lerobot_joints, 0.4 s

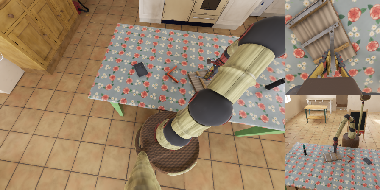R joints 58 17 33 88 0 43 65, 333 -492 857, 0 -1 -100, -84 55 0, 14. Torso joints 155. Base. Camera 31 167 1623, 38 -13 -91, -31 -95 0
{"j1.pos": 58.2, "j2.pos": 17.1, "j3.pos": 32.7, "j4.pos": 87.5, "j5.pos": 0.0, "j6.pos": 42.7, "j7.pos": 65.0, "grip.pos": 11, "t1.pos": 154.5, "forward.pos": 0.0, "left.pos": 0.0, "turn_left.pos": 0.0}

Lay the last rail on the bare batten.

{"j1.pos": 56.6, "j2.pos": 17.6, "j3.pos": 32.5, "j4.pos": 87.0, "j5.pos": -0.7, "j6.pos": 43.0, "j7.pos": 111.0, "grip.pos": 0, "t1.pos": 154.5, "forward.pos": 0.1, "left.pos": 0.2, "turn_left.pos": 0.0}
